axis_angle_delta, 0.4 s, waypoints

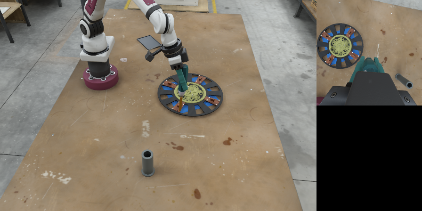R 409 -260 977, 33 2 -94, 9 -100 1, 28. Camera 385 -996 1563, -7 72 -69, 100 10 0

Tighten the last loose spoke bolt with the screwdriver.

position: 3.0 8.9 -2.1; rotation: 0.02 0.01 1.00 31.5; gripper: 0.0
